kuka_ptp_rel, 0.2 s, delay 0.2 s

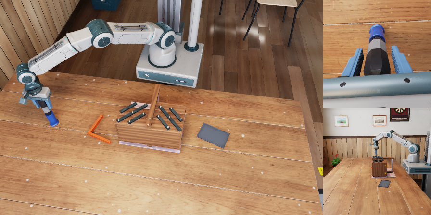R joints 38 58 -17 55 16 69 -60, 539 -483 911, 0 0 -100, 12 -99 0, 50. Torso joints 507. Base. Camera 1179 246 1937, -59 -13 -80, -22 98 0

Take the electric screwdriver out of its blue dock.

; hold
